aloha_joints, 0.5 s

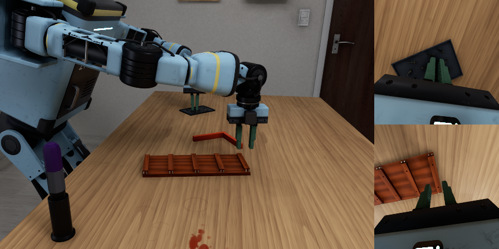R joints 102 18 -84 51 79 -83 -68, 649 -190 72, 0 0 -100, 98 19 0, 27. L joints 79 72 -77 101 -87 60 -60, 443 367 19, 4 -34 -94, -99 -12 0, 9. Torso joints 420. Base. Camera 581 -1079 431, -11 94 -32, 99 12 1
[1.379, 1.253, -1.341, 1.761, -1.519, 1.050, -1.049, 0.08, 1.780, 0.323, -1.469, 0.894, 1.383, -1.457, -1.187, 0.24, 0.420, 0.000, 0.000, 0.000]

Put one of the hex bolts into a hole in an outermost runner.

[1.373, 1.249, -1.342, 1.750, -1.518, 1.044, -1.058, 0.00, 1.780, 0.321, -1.469, 0.890, 1.383, -1.457, -1.189, 0.24, 0.420, 0.000, 0.000, 0.000]
